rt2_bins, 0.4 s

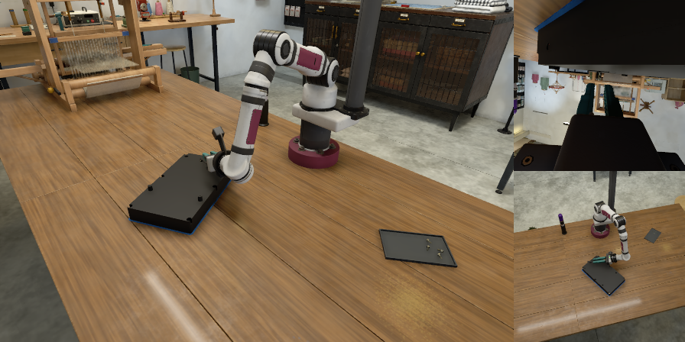R 336 -126 70, -26 -91 -32, 96 -27 0, 13. Camera 803 615 538, -57 -64 -52, -75 66 1

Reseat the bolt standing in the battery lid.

0 127 128 122 128 128 128 180
